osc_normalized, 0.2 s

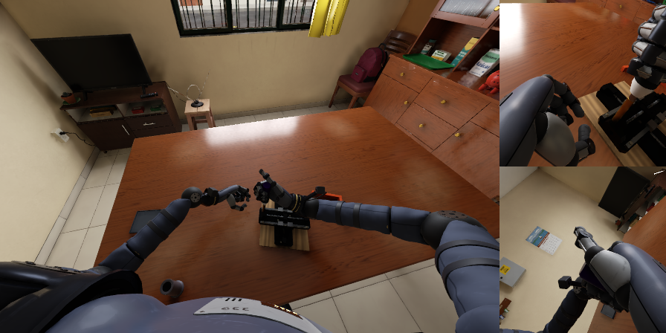R 398 46 227, -56 79 26, 83 56 7, 0, tips 64 97 78, 21 37 79, 5 35 75, -11 33 69, -28 39 72. L 439 72 77, -20 -76 -61, -97 25 0, 3, tips 18 -34 107, 18 -60 108, 6 -43 74, -10 -40 66, -21 -39 59. Base. Head 9 50. Camera 126 13 697, 63 10 -77, 16 -99 0

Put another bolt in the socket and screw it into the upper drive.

[-0.006, 0.006, -0.031, 0.000, 0.000, 0.000, 1.00, 0.000, 0.000, 0.000, 0.000, 0.000, 0.000, 0.000, 0.000, 0.000, 0.000, 0.000, 0.000, 0.000, 0.000, 0.000, 0.000, 0.000, 0.000, 0.000, 0.000, 0.000, 0.93, 0.000, 0.000, 0.000, 0.000, 0.000, 0.000, 0.000, 0.000, 0.000, 0.000, 0.000, 0.000, 0.000, 0.000, 0.000, 0.000, 0.000, 0.000, 0.000, 0.000]
